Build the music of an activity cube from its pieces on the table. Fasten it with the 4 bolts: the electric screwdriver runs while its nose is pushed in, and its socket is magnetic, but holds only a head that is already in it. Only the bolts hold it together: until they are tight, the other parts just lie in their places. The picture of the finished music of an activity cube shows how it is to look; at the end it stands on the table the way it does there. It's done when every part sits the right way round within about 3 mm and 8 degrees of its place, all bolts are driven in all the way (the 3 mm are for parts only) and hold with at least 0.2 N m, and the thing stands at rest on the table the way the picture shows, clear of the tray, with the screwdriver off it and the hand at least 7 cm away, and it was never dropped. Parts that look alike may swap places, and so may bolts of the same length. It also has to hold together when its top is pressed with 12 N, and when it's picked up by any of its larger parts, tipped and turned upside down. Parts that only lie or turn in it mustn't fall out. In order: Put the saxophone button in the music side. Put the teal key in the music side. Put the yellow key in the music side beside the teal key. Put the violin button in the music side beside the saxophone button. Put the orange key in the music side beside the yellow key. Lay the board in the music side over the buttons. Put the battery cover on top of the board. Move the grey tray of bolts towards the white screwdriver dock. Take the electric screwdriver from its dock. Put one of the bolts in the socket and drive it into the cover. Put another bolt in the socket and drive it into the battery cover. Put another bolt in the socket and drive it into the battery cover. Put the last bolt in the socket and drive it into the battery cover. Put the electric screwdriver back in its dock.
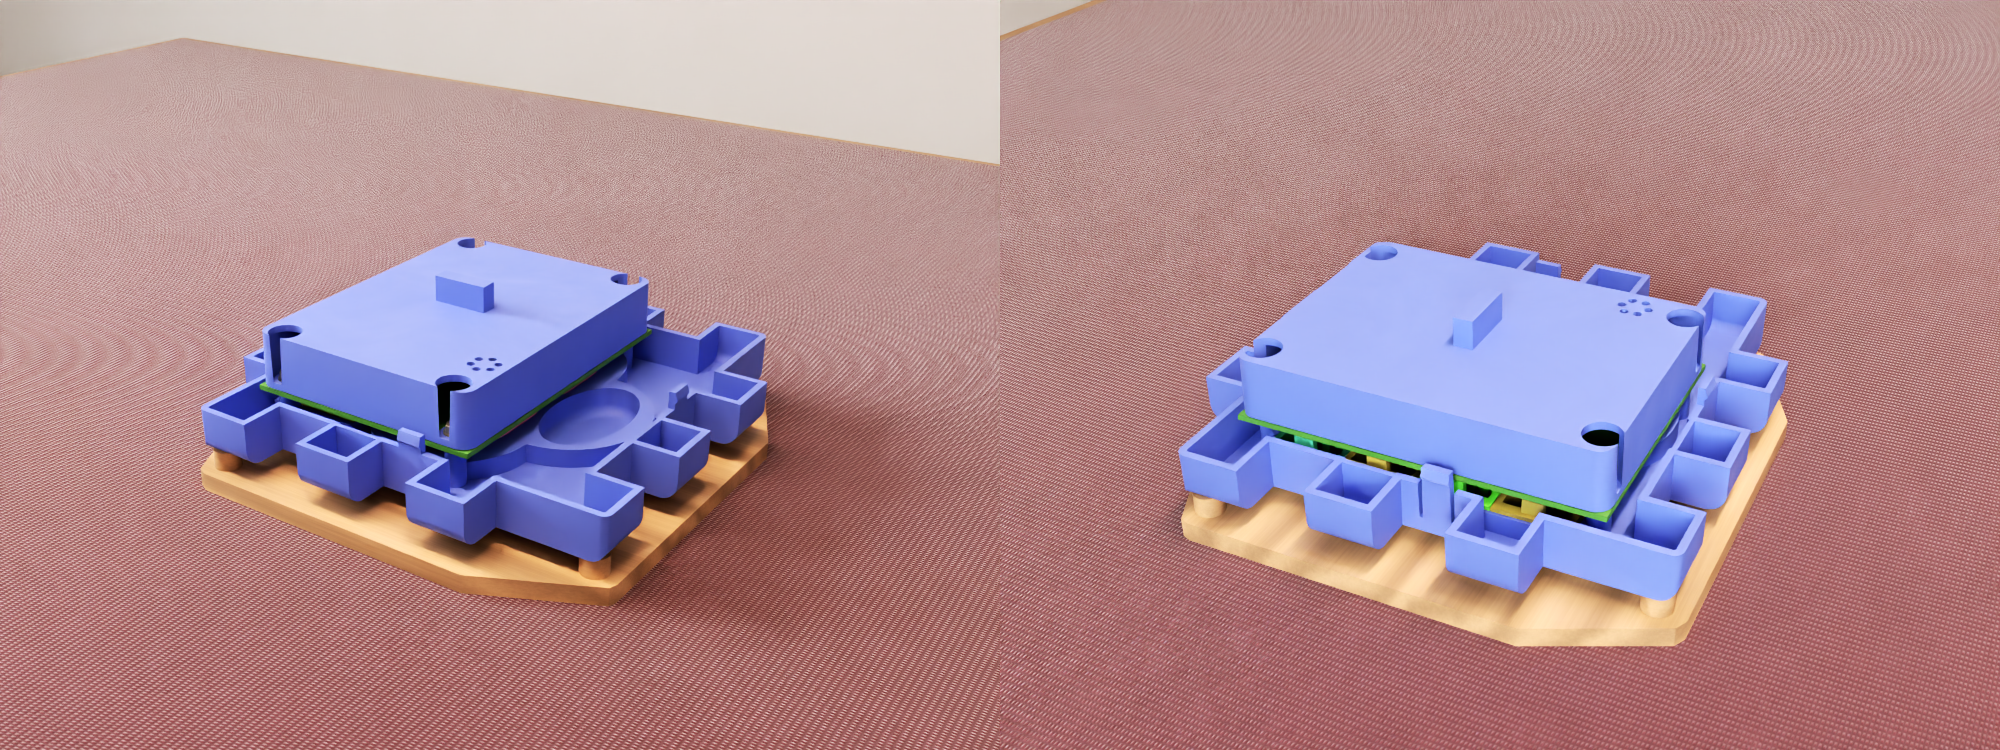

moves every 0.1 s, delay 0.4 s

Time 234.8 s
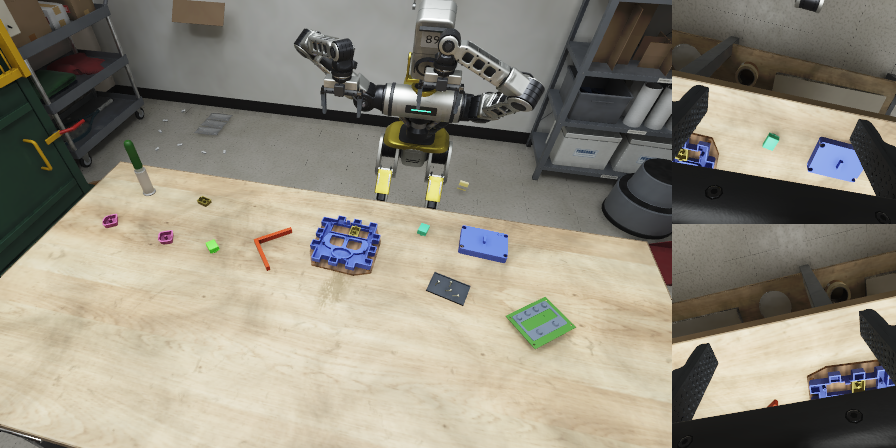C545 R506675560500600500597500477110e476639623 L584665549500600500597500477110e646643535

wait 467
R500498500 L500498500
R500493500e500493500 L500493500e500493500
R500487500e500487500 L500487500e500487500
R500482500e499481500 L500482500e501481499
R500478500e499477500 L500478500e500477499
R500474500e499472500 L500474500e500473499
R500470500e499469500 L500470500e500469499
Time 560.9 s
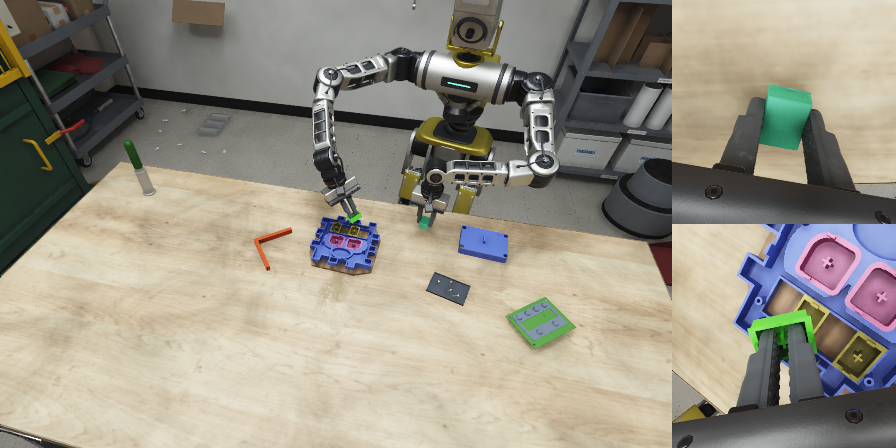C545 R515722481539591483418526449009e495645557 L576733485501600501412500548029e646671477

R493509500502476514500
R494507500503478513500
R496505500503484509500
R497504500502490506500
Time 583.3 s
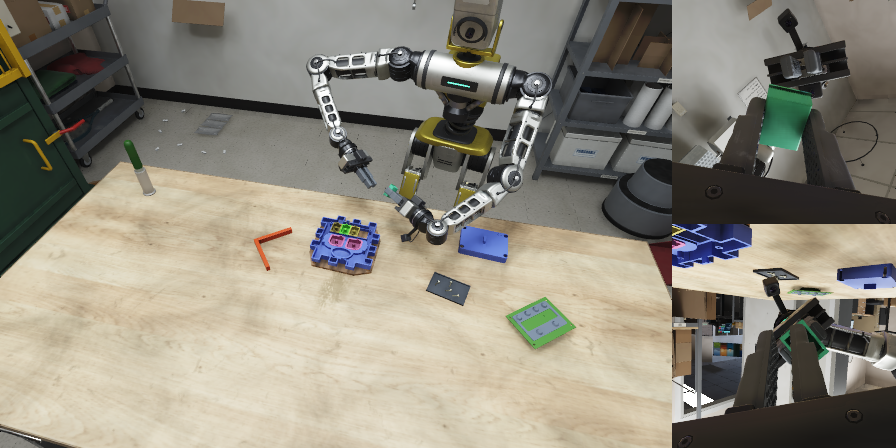C545 R533712508554537424575520563012e486657611 L545709499443496582441432456029e633693494

R507496500509506469500
R506497498509505470500
R505498497508503473500
R505498497505502480500
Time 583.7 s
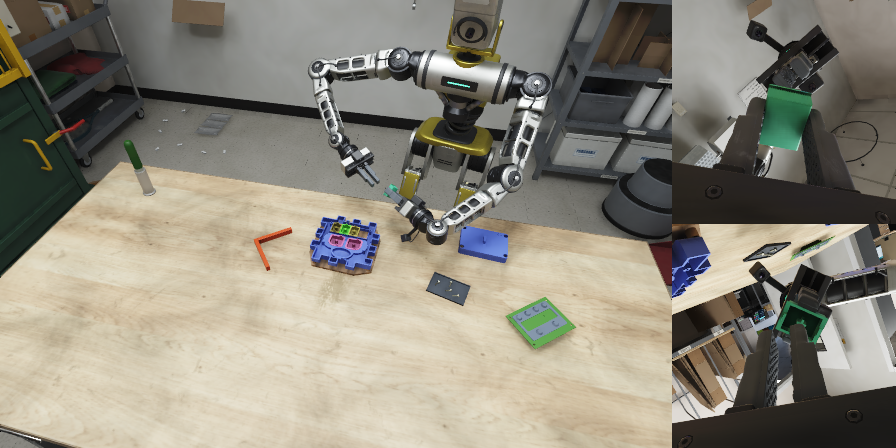C545 R535710509556522421582475551012e488662613 L545709499443496582441432456029e633693494

R504500498503501488500
R502500499502500494500
R501500500501500498500
hold
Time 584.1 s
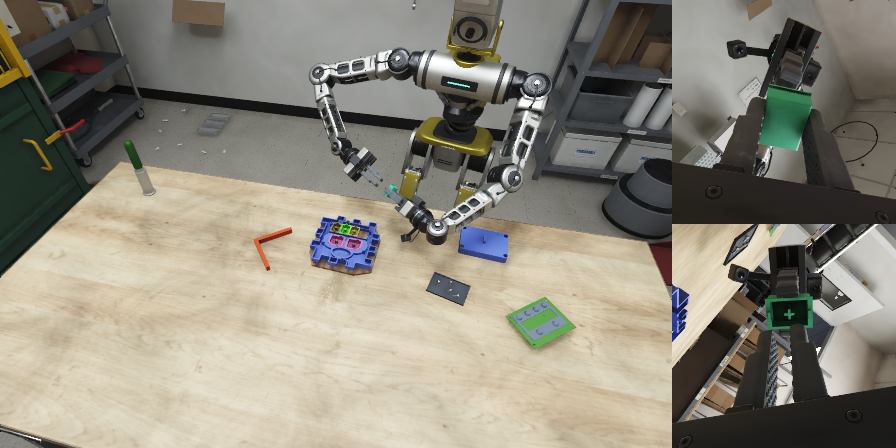C545 R538709509557508418565435539012e488666612 L545709499443496582441432456029e633693494

hold
hold
hold
hold
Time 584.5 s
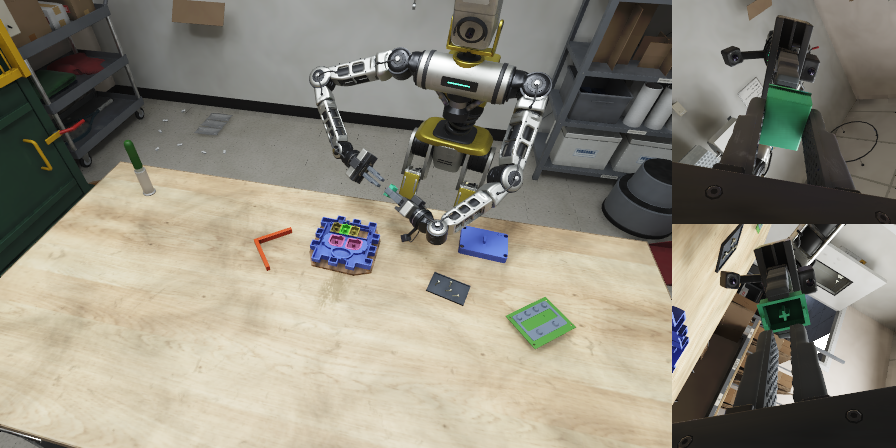C545 R539709508557503418557426536012e488667611 L545709499443496582441432456029e633693494

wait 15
R501500498
R502500496
R504500493
R506500490
R507500488
R507501488
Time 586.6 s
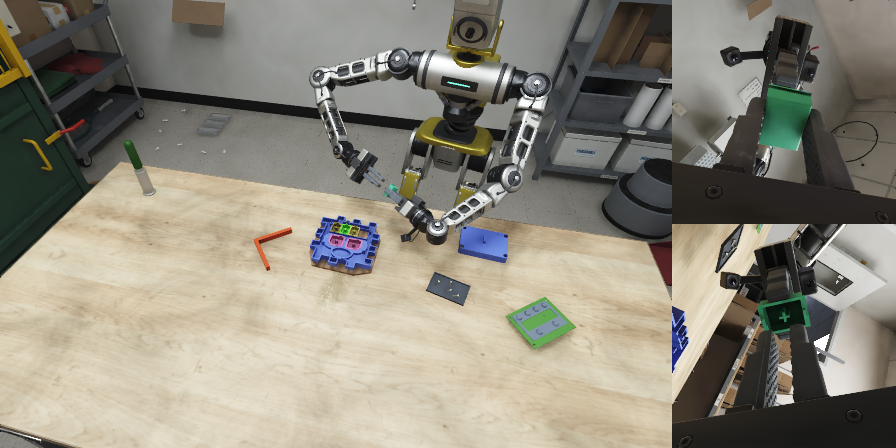C545 R539709508557504418557426536012e489668610 L545709499443496582441432456029e633693494

R505500492
R503500496
R502500498
hold
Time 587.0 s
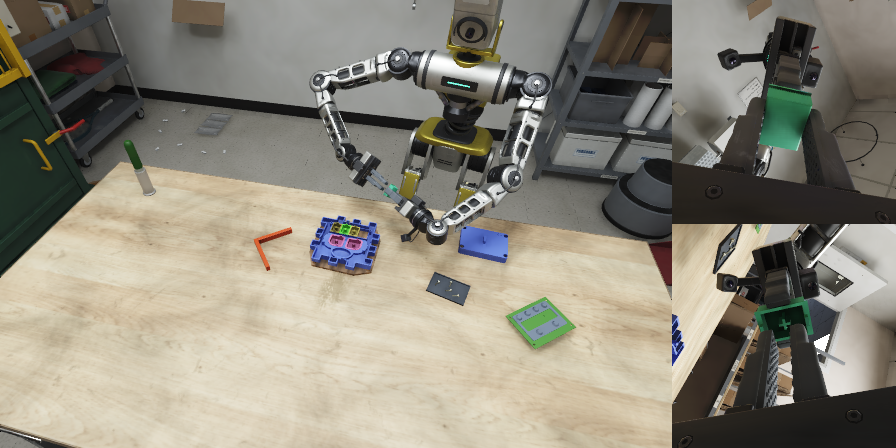C545 R542709502557504418557427537012e489671606 L545709499443496582441432456029e633693494

hold
hold
hold
hold
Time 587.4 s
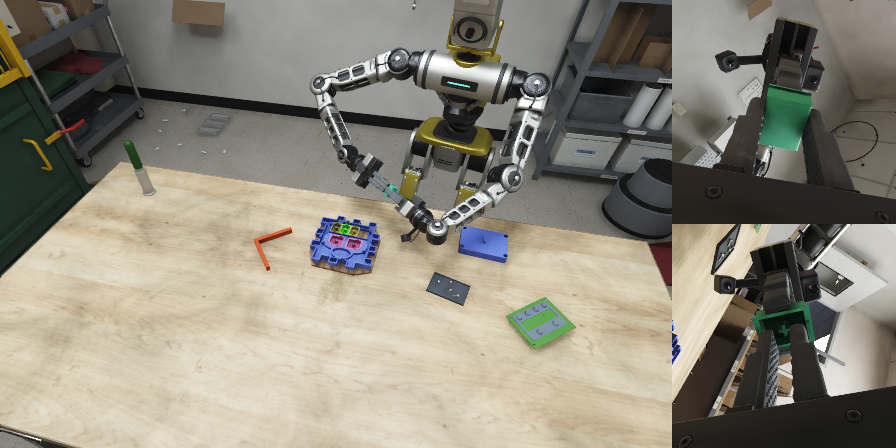C545 R543709501557504418557427537012e489672605 L545709499443496582441432456029e633693494

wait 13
R501500500
R502500499
R502500498
R503500498
R503500496
R504500495
R504500495
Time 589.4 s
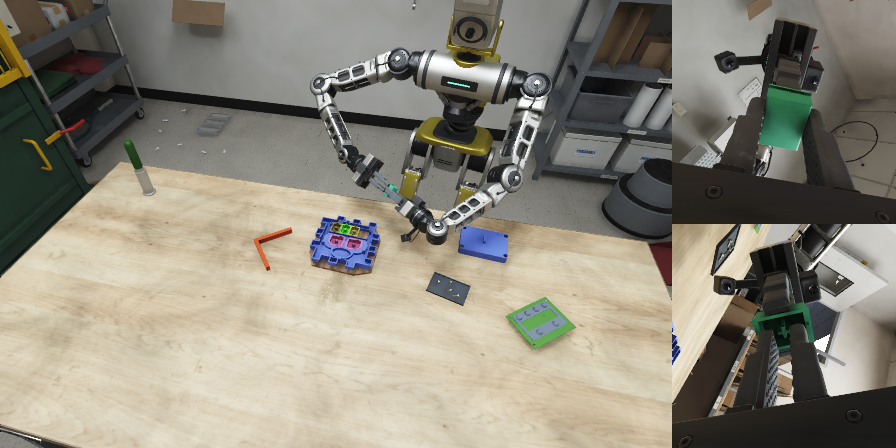C545 R544709501557504418557426537012e489672605 L545709499443496582441432456029e633693494

R504500496
R503501497
R502500497
hold
